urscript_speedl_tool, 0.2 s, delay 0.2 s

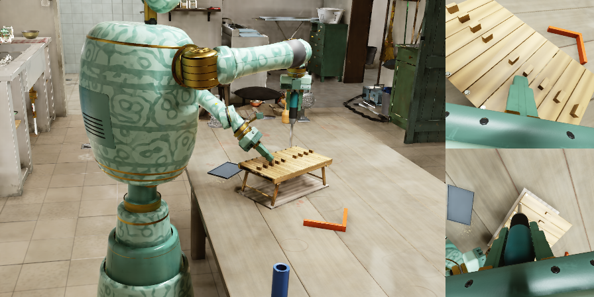R 280 467 1787, 0 100 0, 100 0 -5, 31. L 185 617 1635, 73 64 -23, -31 0 -95, 0. Base. Camera 1507, 1 34 94, 100 -2 0

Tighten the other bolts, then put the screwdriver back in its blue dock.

speedl(in_tool([-0.001, 0.003, 0.006, 0.00, 0.00, 0.00]), a=5) # right
rq_move(255) # right
speedl(in_tool([0.000, 0.000, 0.000, 0.00, 0.00, 0.00]), a=5) # left
rq_move(251) # left
set_base([0.000, 0.000, 0.00])
